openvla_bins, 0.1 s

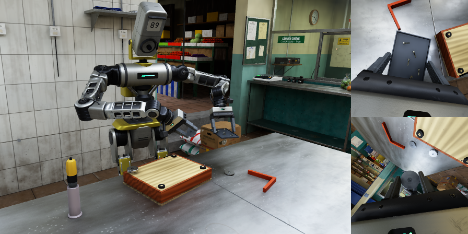R 66 66 1229, 76 47 45, -65 54 53, 47. L 249 69 1420, 11 96 -25, -97 4 -26, 96. Base. Camera 587, 2 -97 -25

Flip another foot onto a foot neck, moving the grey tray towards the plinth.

126 128 126 128 130 129 86 127 129 125 128 128 128 198 128 128 137
